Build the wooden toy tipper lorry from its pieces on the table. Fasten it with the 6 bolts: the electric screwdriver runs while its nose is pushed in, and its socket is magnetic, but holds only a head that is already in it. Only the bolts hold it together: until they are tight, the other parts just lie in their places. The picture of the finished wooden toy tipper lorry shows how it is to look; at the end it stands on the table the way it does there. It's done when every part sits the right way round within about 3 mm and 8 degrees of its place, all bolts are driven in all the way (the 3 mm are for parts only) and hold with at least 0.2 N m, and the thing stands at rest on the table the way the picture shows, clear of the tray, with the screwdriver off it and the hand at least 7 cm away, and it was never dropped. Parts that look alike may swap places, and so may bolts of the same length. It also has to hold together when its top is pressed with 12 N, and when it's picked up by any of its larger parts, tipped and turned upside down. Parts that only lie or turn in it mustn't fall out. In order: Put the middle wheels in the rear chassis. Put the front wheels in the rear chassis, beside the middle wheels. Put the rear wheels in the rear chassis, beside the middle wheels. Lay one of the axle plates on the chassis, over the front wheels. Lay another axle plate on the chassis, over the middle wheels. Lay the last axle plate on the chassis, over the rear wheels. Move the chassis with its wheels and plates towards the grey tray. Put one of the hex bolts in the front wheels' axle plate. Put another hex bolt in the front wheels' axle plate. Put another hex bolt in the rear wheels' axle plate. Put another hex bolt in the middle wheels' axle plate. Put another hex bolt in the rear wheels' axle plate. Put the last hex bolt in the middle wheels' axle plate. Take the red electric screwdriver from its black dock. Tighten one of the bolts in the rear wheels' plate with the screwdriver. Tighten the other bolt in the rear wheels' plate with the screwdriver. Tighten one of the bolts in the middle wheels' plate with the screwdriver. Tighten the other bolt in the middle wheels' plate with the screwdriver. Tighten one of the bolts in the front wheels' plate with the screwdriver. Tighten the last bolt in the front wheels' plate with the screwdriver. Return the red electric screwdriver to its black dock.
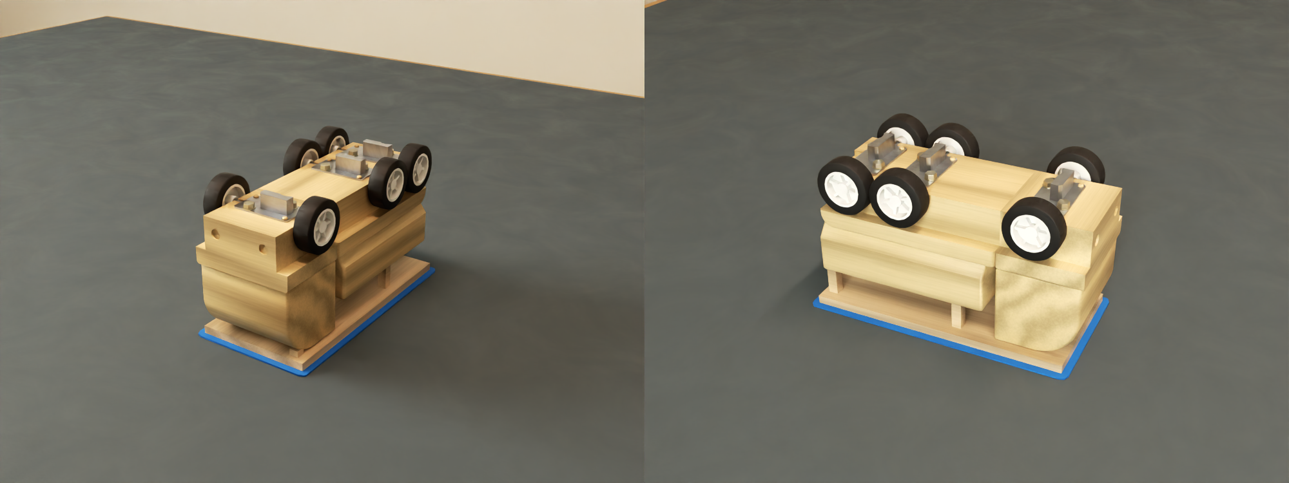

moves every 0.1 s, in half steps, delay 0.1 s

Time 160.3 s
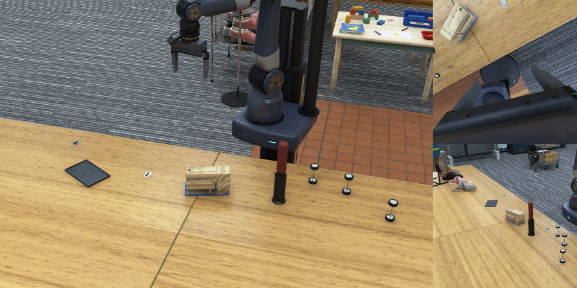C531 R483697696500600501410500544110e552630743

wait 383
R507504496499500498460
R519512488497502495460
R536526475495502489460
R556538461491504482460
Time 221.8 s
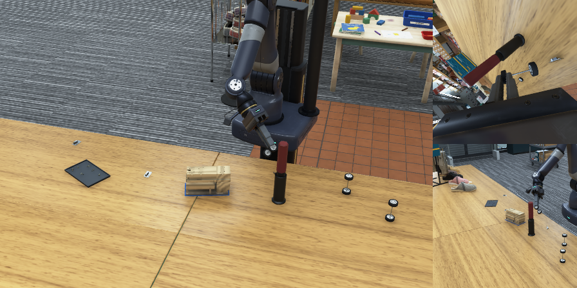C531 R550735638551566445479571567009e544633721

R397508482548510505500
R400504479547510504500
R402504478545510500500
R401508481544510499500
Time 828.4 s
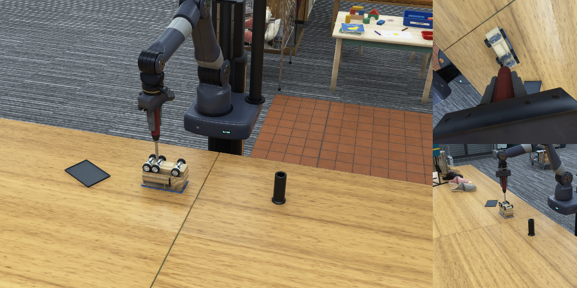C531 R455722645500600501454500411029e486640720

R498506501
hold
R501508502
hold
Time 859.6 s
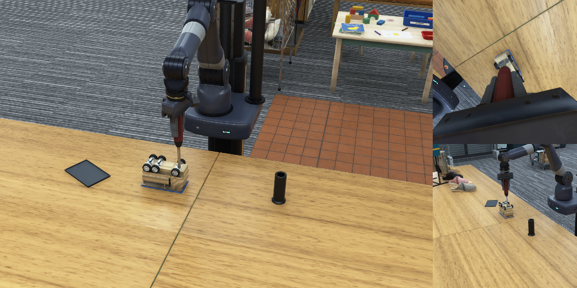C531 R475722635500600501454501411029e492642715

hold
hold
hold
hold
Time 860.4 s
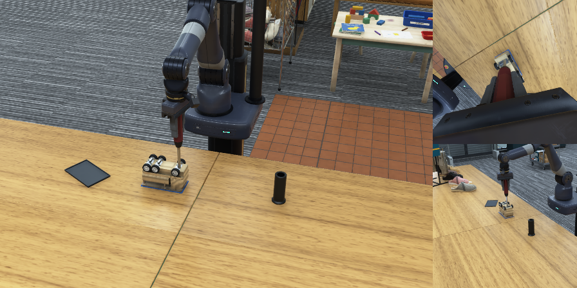C531 R475723635500600501454501411029e492642714

R499506503
hold
hold
hold
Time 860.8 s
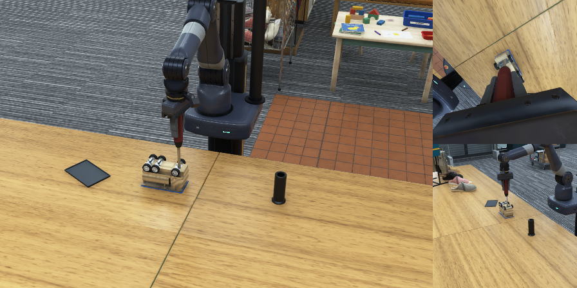C531 R475723635500600501454501411029e492642715

hold
hold
R499508503
R499506503
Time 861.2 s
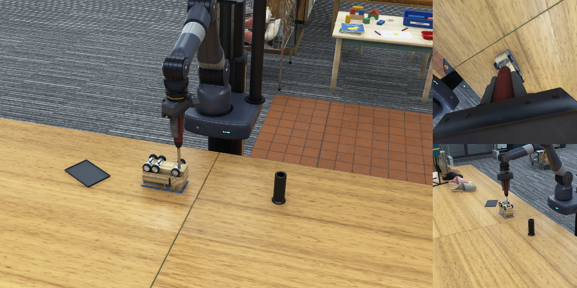C531 R475723635500600501454501411029e492642715

hold
hold
hold
hold
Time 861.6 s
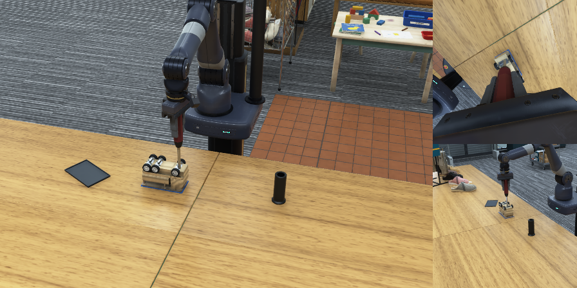C531 R475723635500600501455501411029e492642715

R499506503500502500500
hold
hold
hold
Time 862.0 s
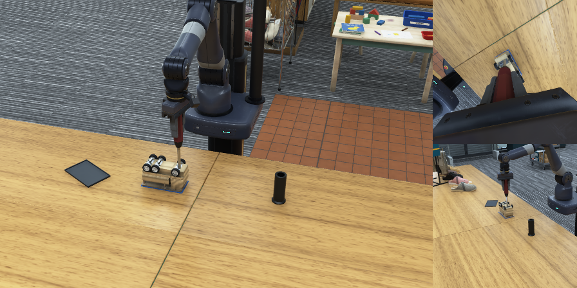C531 R475723635500600501454500411029e492642715

hold
hold
hold
hold
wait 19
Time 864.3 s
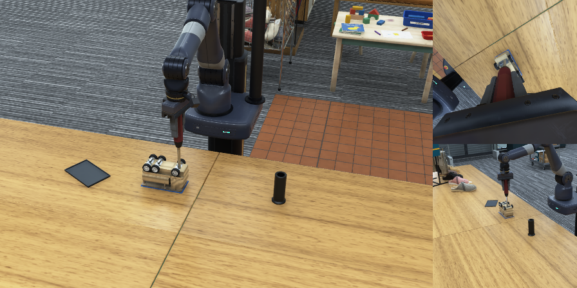C531 R475723635500600501454500411029e492642715

R498496501
R498482501
R501466502
R506444500
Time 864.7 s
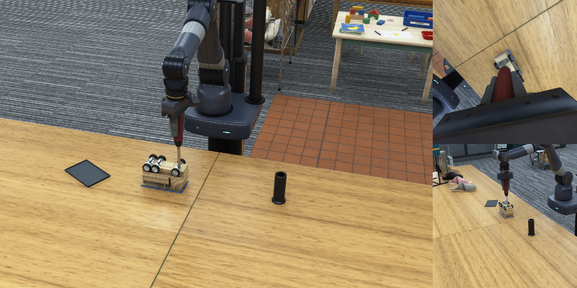C531 R475721635500600501454501411029e492642715

R529452498
R561468492
R585482487
R595490486
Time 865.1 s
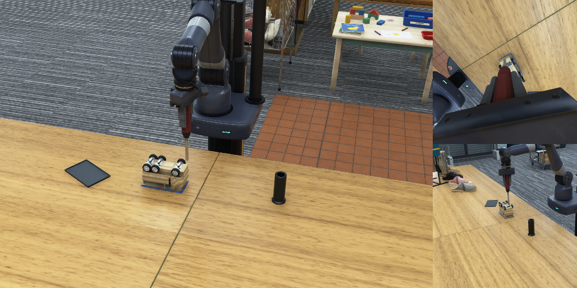C531 R484712633500600501454501411029e495641716

R601492484
R603490483
R604490480
R601490479
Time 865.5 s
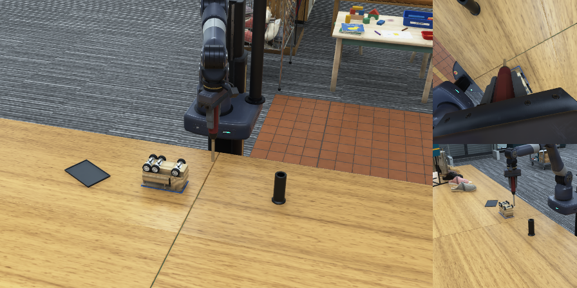C531 R507711629499600501453500411029e503642714

R603490483
R602490487
R602490487500500500500
R606490486
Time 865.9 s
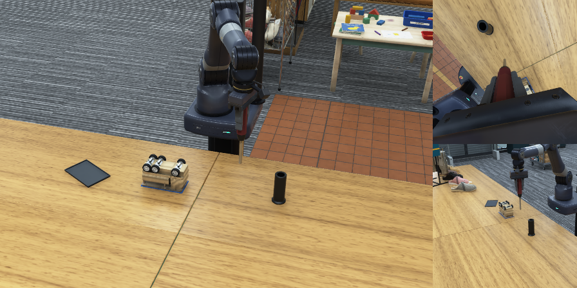C531 R526709626499600501453500412029e511646709

R603490485
R601490484
R584500485
R565514491
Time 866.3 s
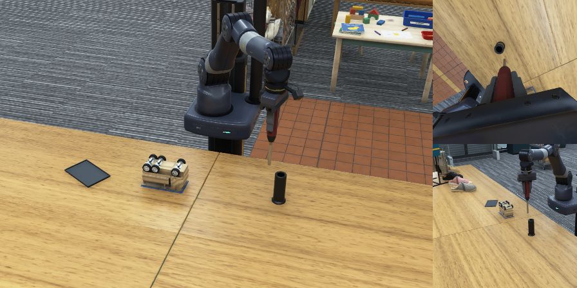C531 R552708621499600501453500412029e523654701

R541530495
R516546498
R498554501
R496558501
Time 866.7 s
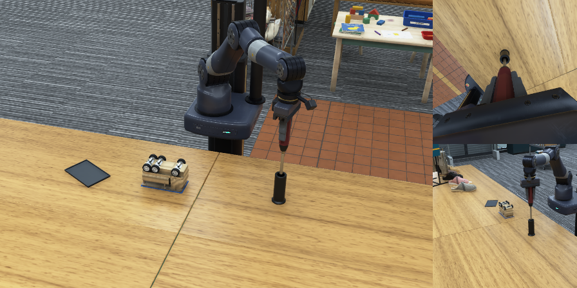C531 R560717619499600501453500412029e528660698

R498556501
R499556503
R500546504
R499530503
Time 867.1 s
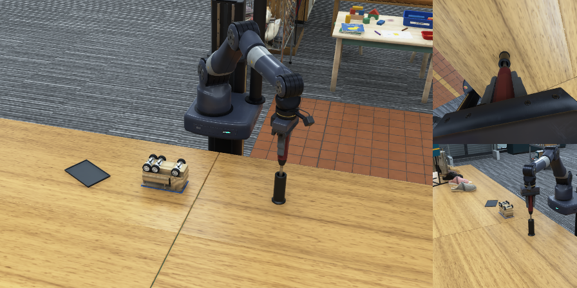C531 R560730619499600501453500411029e528660697

R499516503
R497514503
R499514503
R499514503
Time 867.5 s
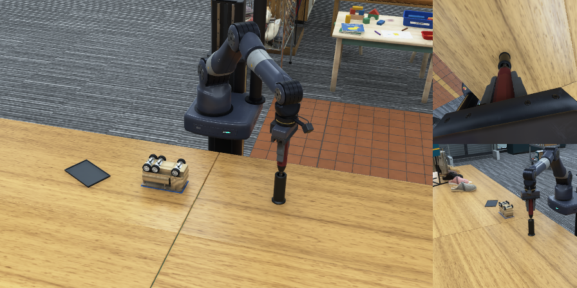C531 R560735620499600501454500411029e528661697

R500516504
R497516503
R498514501
R498512501
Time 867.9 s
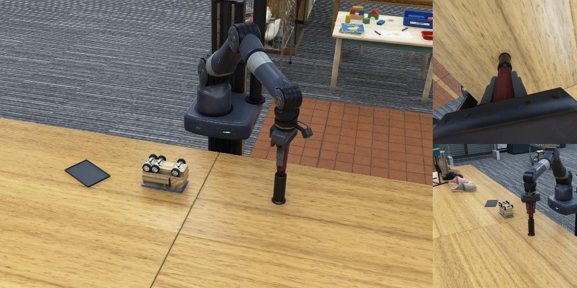C531 R560739620499600501454500411029e528662696

R499508503
hold
hold
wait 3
R499498503498500501521
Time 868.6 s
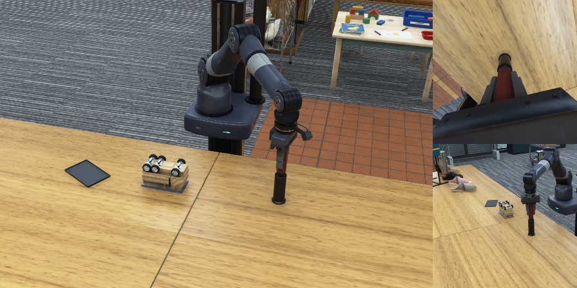C531 R560741620499600501454501411029e529662695

hold
R499498503500500500500
hold
hold
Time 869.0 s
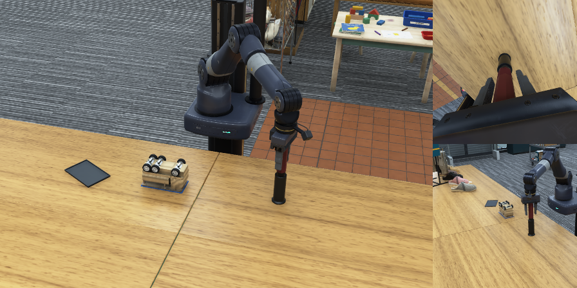C531 R560741620499600501454500411050e529662696

hold
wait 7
R499488503
R499472503
R499446503
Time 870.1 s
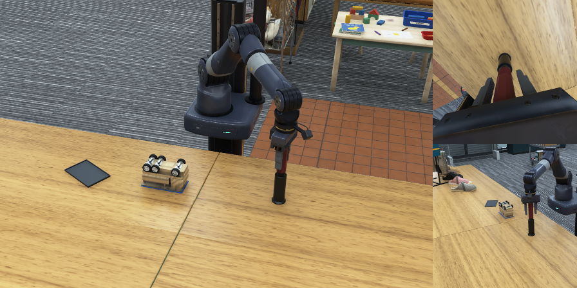C531 R560740620499600501454500411050e529662696

R496420501
R496408501
R499406503
R501420502
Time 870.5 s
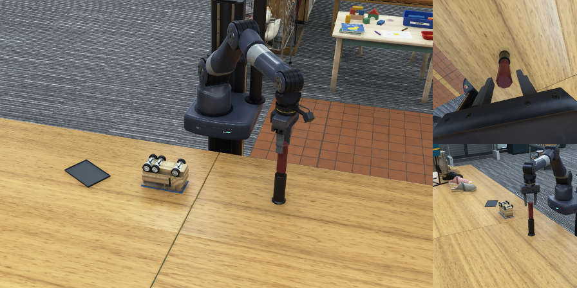C531 R559723620499600501453500411050e528660698

R499444503
R498472501
R498488501
hold
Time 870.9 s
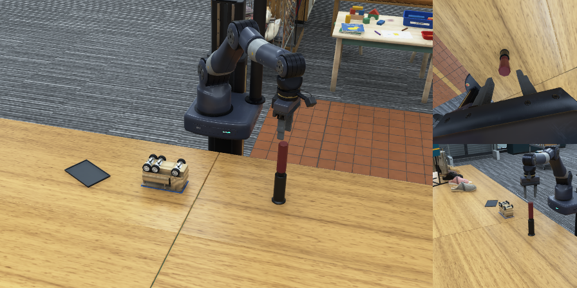C531 R560712619499600501453500412050e528660698

hold
hold
hold
hold
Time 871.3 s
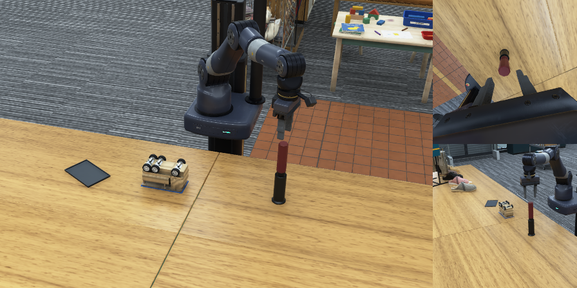C531 R560712619499600501453500412050e528660697

hold
hold
hold
hold
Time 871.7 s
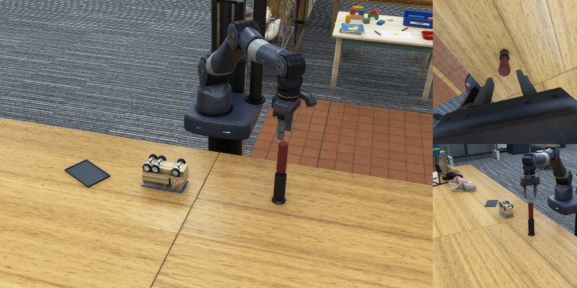C531 R560712619499600501453500412050e528660697

done
